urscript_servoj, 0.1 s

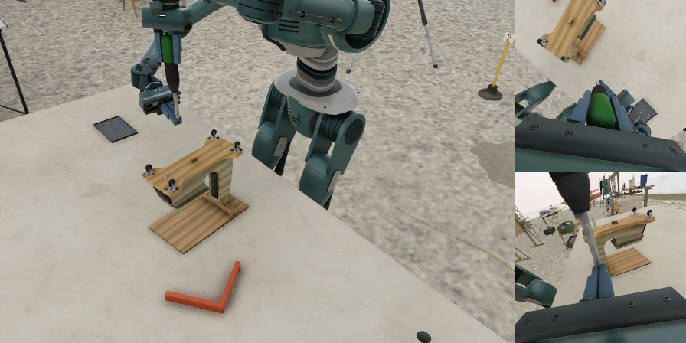R joints 37 49 -61 97 -46 47 -89, 419 -68 178, 1 96 -27, 100 -1 0, 2. L joints 107 2 -90 86 -80 96 -63, 422 -56 362, 11 8 -99, 56 -83 -1, 34. Torso joints 451. Base. Camera 899 927 800, -49 -64 -60, -79 61 0
servoj([0.6408, 0.8542, -1.0616, 1.6866, -0.8083, 0.8196, -1.5549]) # right
rq_move(251) # right
servoj([1.8615, 0.0417, -1.5765, 1.4992, -1.3969, 1.6686, -1.0925]) # left
rq_move(177) # left
set_torso([0.451])
set_base([0.000, 0.000, 0.0000])

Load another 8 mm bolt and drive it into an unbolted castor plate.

servoj([0.6342, 0.8561, -1.0487, 1.6910, -0.7921, 0.8245, -1.5638]) # right
rq_move(254) # right
servoj([1.8610, 0.0412, -1.5775, 1.4996, -1.3968, 1.6690, -1.0918]) # left
rq_move(255) # left
